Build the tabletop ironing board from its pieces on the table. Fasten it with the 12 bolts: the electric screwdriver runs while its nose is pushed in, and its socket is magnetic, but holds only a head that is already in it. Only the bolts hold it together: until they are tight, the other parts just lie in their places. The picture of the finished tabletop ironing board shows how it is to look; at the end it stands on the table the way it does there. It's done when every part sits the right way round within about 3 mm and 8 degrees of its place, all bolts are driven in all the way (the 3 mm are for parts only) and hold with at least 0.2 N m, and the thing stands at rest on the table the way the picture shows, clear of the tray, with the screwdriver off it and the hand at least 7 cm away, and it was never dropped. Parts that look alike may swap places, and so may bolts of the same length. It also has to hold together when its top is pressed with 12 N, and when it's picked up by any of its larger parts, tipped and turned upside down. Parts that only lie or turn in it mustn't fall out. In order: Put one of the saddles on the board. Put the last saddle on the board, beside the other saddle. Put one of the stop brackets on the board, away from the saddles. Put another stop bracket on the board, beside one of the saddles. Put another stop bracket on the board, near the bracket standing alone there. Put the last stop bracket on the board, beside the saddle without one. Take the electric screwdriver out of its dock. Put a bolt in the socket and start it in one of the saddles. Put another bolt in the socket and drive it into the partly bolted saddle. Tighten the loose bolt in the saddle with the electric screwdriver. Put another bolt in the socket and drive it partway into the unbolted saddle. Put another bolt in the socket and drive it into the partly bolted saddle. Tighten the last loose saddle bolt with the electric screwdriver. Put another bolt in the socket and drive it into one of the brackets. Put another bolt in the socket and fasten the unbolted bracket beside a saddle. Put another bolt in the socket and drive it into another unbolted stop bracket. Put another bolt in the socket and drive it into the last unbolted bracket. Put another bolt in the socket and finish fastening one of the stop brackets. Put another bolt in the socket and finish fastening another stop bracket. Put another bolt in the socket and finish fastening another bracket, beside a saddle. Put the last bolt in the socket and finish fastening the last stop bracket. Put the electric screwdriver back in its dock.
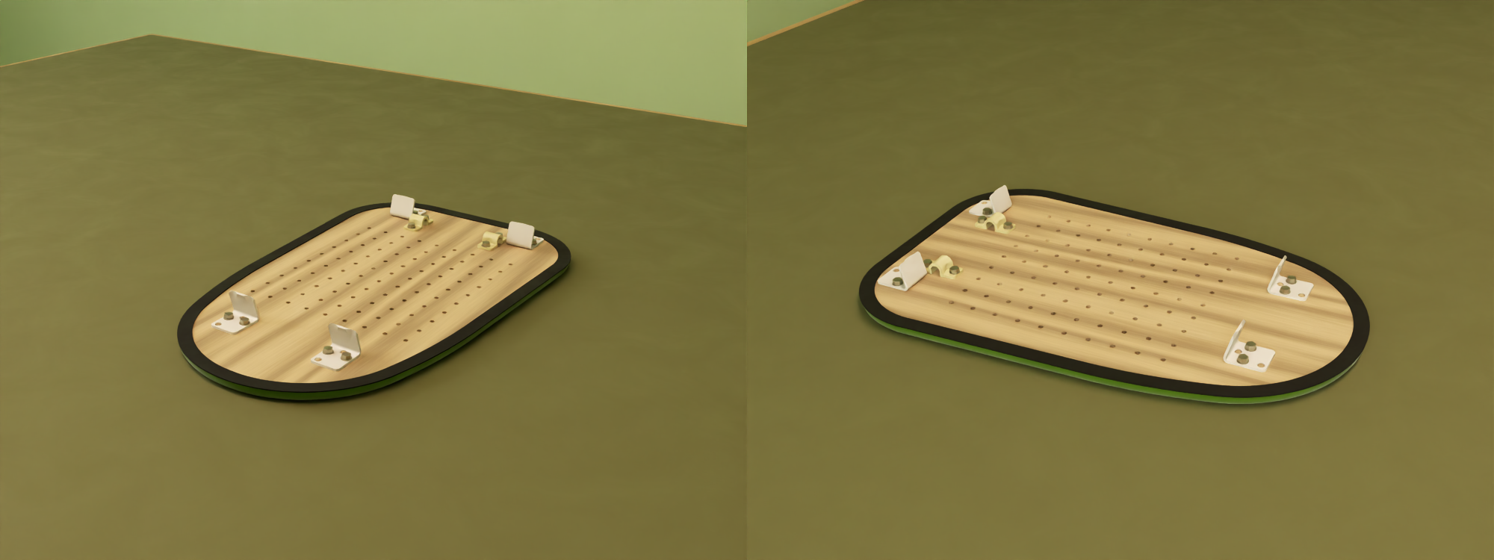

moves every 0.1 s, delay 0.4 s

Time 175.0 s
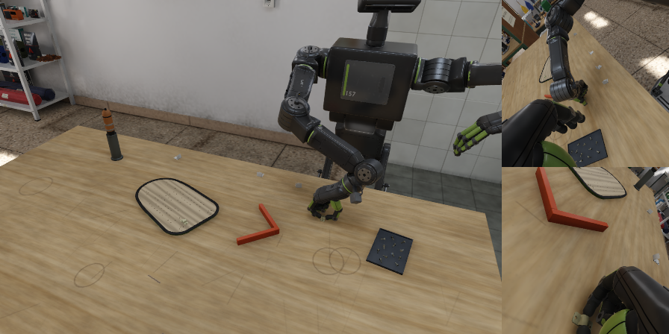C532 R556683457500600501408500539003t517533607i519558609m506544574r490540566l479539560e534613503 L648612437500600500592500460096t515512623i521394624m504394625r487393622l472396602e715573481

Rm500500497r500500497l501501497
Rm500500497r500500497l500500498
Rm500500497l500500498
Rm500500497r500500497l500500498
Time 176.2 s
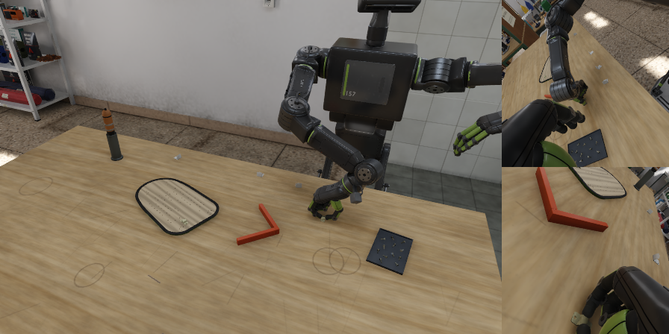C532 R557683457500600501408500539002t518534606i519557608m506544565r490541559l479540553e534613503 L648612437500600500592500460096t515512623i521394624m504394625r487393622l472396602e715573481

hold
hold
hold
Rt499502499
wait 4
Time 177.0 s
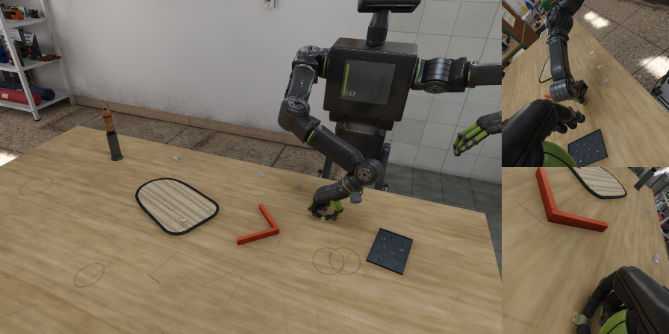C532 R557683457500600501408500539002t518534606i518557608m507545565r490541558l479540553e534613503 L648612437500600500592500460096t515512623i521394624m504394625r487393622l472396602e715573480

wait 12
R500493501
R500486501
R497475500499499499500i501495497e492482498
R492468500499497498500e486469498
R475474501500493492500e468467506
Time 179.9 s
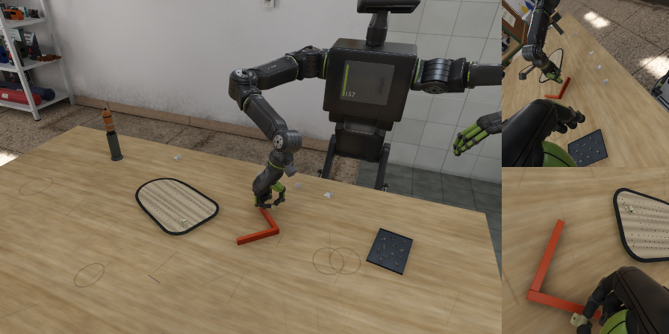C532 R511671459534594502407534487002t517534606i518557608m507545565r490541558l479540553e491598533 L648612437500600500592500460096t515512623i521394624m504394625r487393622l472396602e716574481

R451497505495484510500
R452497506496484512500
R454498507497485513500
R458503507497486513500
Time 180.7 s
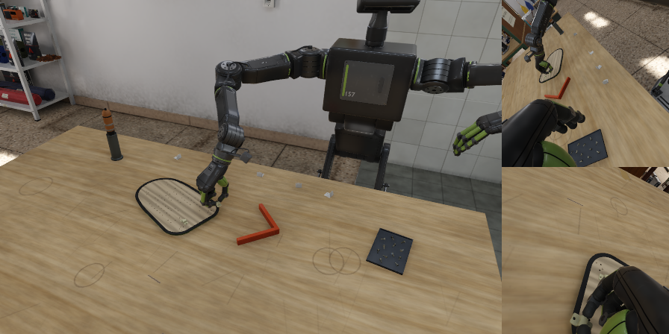C532 R468671463510599502420509440002t517534606i518557608m507545565r490541558l479540553e482598552 L647612437500600500592500460096t515512623i521394624m504394625r487393622l472396602e715574481

hold
hold
hold
hold
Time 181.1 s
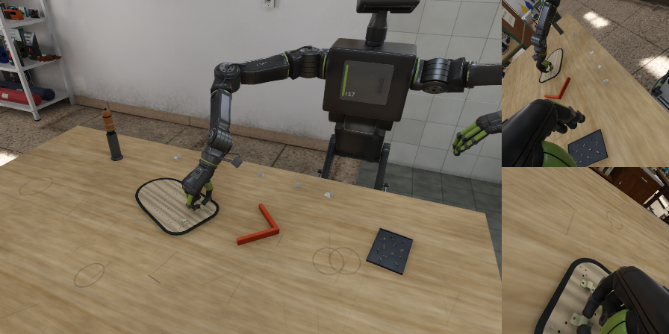C532 R459677465501600501426501432002t517534606i518557608m507545565r490541558l479540553e482601553 L647612437500600500592500460096t515512623i521394624m504394625r487393622l472396602e715574481

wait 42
R499502501498499495500
R498507502496498489500
R497507502496498490500
R498504500
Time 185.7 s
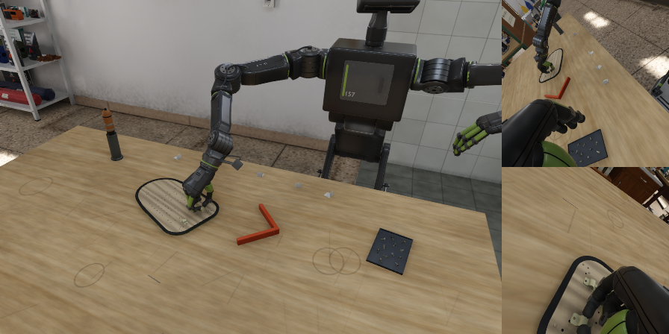C532 R460677465500600500426500432002t517534606i518557608m507545565r490541558l479540553e482601553 L647612437500600500592500460096t515512623i521394624m504394625r487393622l472396602e715574481

R500503500499500499500
R501503500
hold
Rt501503499i501496499
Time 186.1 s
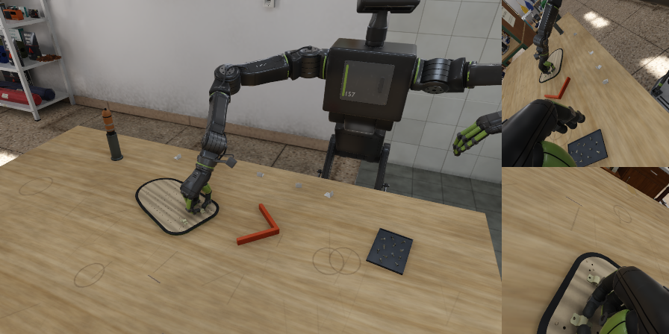C532 R459680465512599495428505431002t517534606i518557608m507545565r490541558l479540553e481602555 L647612437500600500592500460096t515512623i521394624m504394625r487393622l472396602e715574481

R500500501
hold
hold
hold
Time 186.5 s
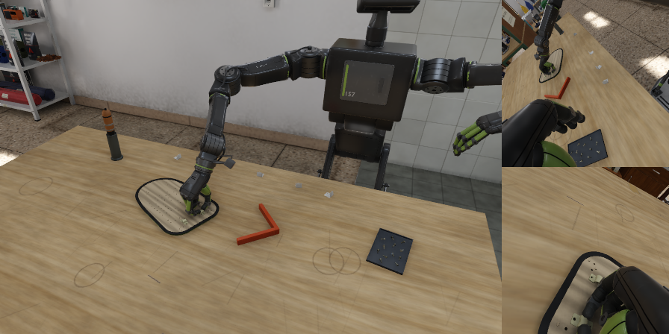C532 R459681465512599495428505431001t517534606i519555607m507545565r490542558l479540553e481603555 L648612437500600500592500460096t515512623i521394624m504394625r487393622l472396602e715574481

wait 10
Rt501503498
hold
hold
hold
hold
hold
Ri500497499
hold
hold
hold
hold
hold
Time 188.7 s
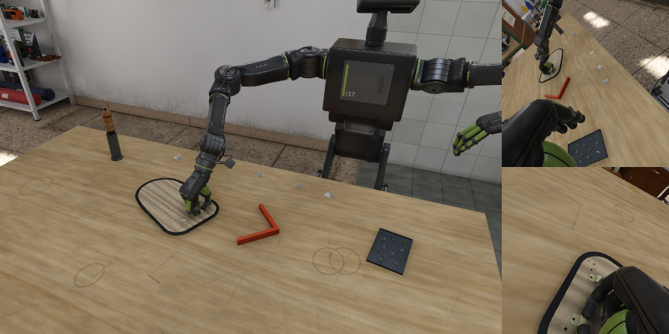C532 R459681465512599495428505431001t518534606i519555608m507545565r490542558l479540553e481603555 L647612437500600500592500460096t515512623i521394624m504394625r487393622l472396602e715574480

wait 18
R501500502500502500500
R501499503500506498500
R501499503500507498500
R501501502500504499500
hold
Ri501496498r500501499l501500500
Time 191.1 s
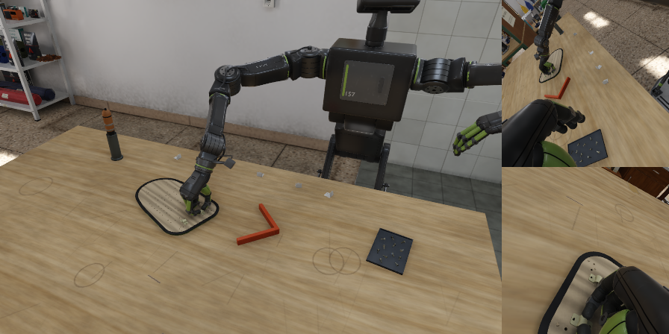C532 R459681465512599495427505432001t518534606i519555608m507545565r490542558l479540553e481603555 L647612437500600500592500460096t515512623i521394624m504394625r487393622l472396602e715574481

Rt500503499i501496498
Rl500501500
hold
hold
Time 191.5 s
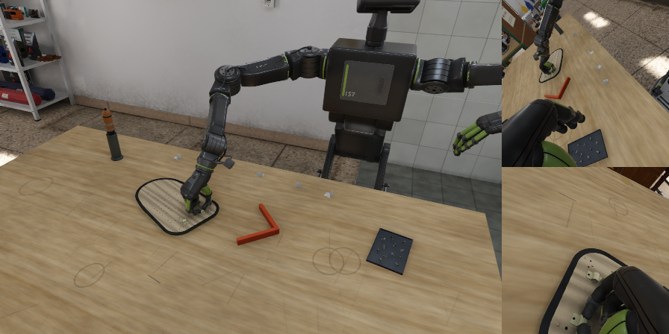C532 R460681465513599494423506436000t518535606i519554608m507545565r490542558l478540553e481603555 L648612438500600500592500460096t515512623i521394624m504394625r487393622l472396602e715574481

Rl501500500
hold
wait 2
Rl501500500
hold
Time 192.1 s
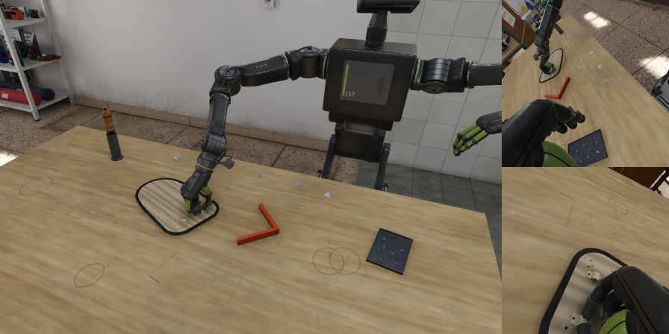C532 R460681465513599494423507436000t518535606i519554608m507545565r490542558l478541553e481603555 L647612437500600500592500460096t515512623i521394624m504394625r487393622l472396602e715574480

hold
hold
hold
hold
hold
hold
hold
hold
hold
Ri500497499
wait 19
Rt501504498
hold
hold
hold
hold
hold
Rt500502499i500498499
Rt500499500i500501500
Rt500497500i500502500
Rt500495502i499505500
Rt500493502i499510501m500500502r500500502l500500502
Rt500498500i498512501r500498503l501498503
Ri499511501m500498505r500498504l500499502
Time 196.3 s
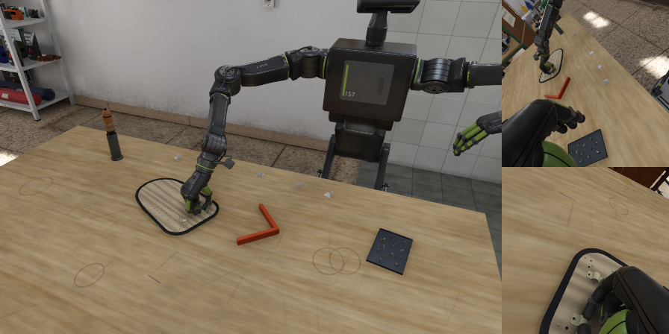C532 R460681465513599494423507436001t518534606i519554607m507545565r490542558l478541553e482603555 L647612437500600500592500460096t515512623i521394624m504394625r487393622l472396602e715574480

Ri499509502m500499506r500499502l500500502
Ri499506502m500500506r500500502l500500502
Rr500500502
Ri499500501l500500502
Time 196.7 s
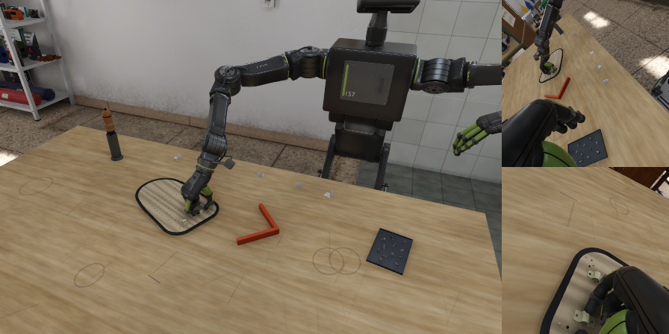C532 R460681465513599494423507436009t518529607i518564606m507544568r490541561l478540555e481603555 L648612438500600500592500460096t515512623i521394624m504394625r487393622l472396602e715574481

Ri500498501r500500503l501499502
Ri500497501r500500503
Ri500497500
Ri500497500
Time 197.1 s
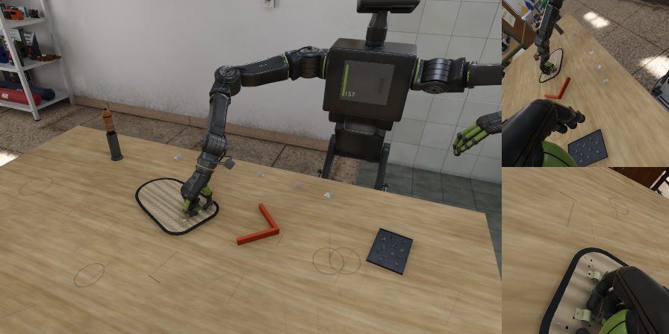C532 R460681465513599494423506436011t518530606i517568608m507544574r490540564l478539558e482603555 L647612437500600500592500460096t515512623i521394624m504394625r487393622l472396602e715574480

hold
Ri500498500
hold
hold
hold
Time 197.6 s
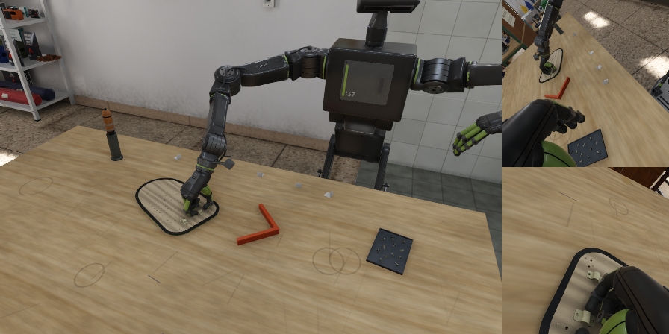C532 R460681465513599494423506436009t518530606i518564608m507544574r490540566l479539559e481603555 L647612437500600500592500460096t515512623i521394624m504394625r487393622l472396602e715574481

hold
Ri500501500
hold
hold
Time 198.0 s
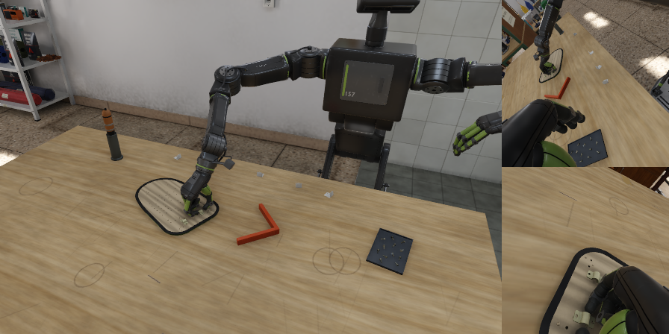C532 R460682465513599494423507436008t518530606i518563608m507544574r490540566l479539559e481603555 L647612437500600500592500460096t515512623i521394624m504394625r487393622l472396602e715574481

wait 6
Ri500501501
hold
hold
Ri499501501
hold
hold
hold
hold
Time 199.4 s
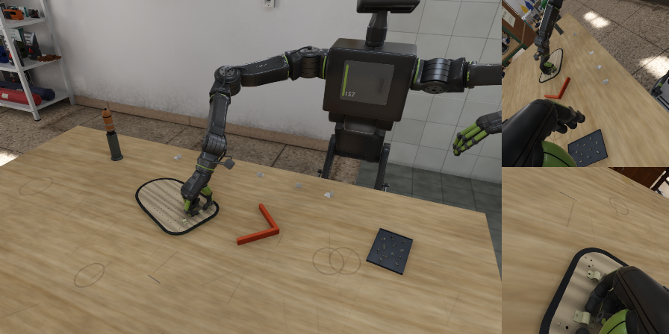C532 R460682465513599494423507436009t518530606i518564608m507544574r490540566l479539559e481603555 L647612437500600500592500460096t515512623i521394624m504394625r487393622l472396602e715574481

Ri500501500
hold
hold
hold
hold
hold
Ri499501500
hold
hold
hold
hold
hold
hold
hold
hold
hold
Ri500500501
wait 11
Ri499500500
hold
hold
hold
hold
hold
Ri500499499
hold
hold
hold
hold
hold
Ri500501501
hold
hold
hold
hold
hold
hold
hold
hold
hold
hold
Ri499501500
hold
hold
hold
hold
hold
Ri500500501
hold
hold
hold
hold
hold
hold
hold
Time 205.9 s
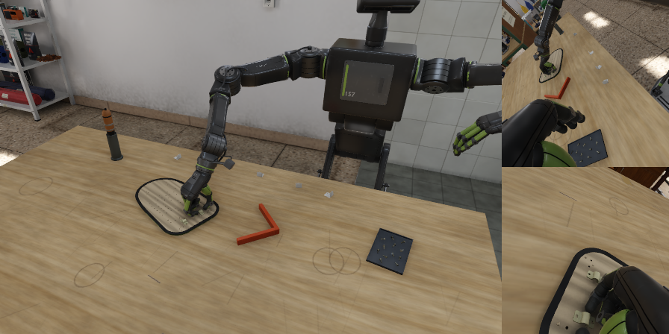C532 R460681465513599494423507436009t518530606i518564608m507544574r490540566l479539559e481603555 L647612437500600500592500460096t515512623i521394624m504394625r487393622l472396602e715574481

Ri499500500
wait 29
Ri500500499
hold
hold
hold
R500496501i500500501
R500492501
R499490500
R499490500
R498485501
R498480502
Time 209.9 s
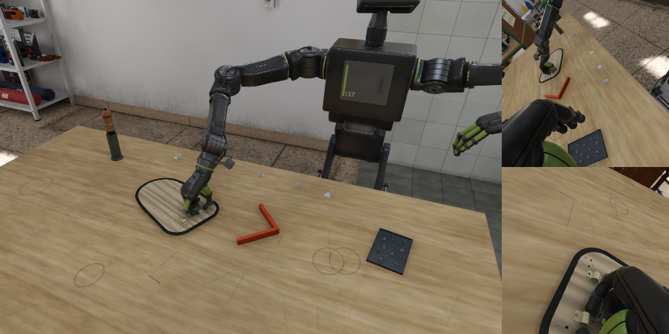C532 R460680465513599494423507436009t518530606i518564608m507544574r490540566l479539559e481603555 L647612437500600500592500460096t515512623i521394624m504394625r487393622l472396602e715574481

R499479501
R500482501
R500488500
hold
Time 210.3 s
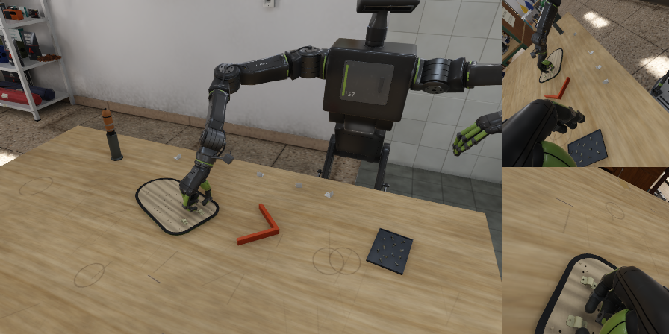C532 R459675465513599494423507436009t518530606i518564608m507544574r490540566l479539559e481600557 L647612437500600500592500460096t515512623i521394624m504394625r487393622l472396602e715574481

R501499501
hold
hold
hold
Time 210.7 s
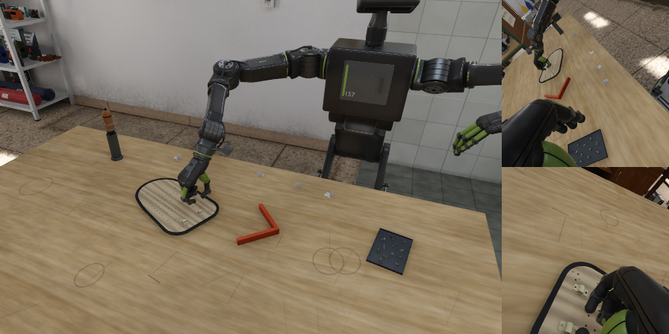C532 R459670465513599494423507436009t518530606i518564608m507544574r490540566l479539559e480598557 L647612437500600500592500460096t515512623i521394624m504394625r487393622l472396602e715574481

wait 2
Rt500498504i499503505
Rt500488513i497515514
R500499501t500475517i497530516
Rt499465512i499534509
Rt499473505i501521502
Rt498484500i501511499
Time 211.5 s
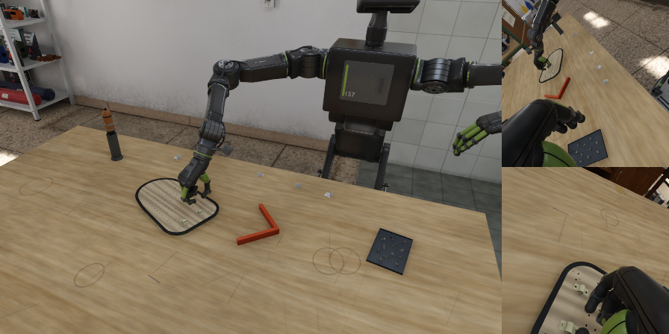C532 R459670465513599494423507436011t518529609i517566612m507544574r490540566l479539559e480598558 L647612437500600500592500460096t515512623i521394624m504394625r487393622l472396602e715574481

Rt498493498
hold
hold
hold
